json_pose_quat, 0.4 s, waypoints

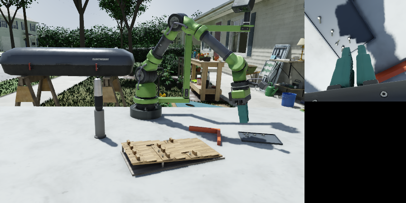R 305 395 79, 12 17 -98, 80 -60 0, 11. Camera 1157 4 359, -97 2 -24, 2 100 1
{"arm": {"position": [0.305, 0.395, 0.079], "rotation": [0.046, -0.889, -0.446, -0.093], "gripper": 0.011}}

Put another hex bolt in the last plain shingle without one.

{"arm": {"position": [0.304, 0.414, 0.038], "rotation": [0.045, -0.897, -0.430, -0.094]}}
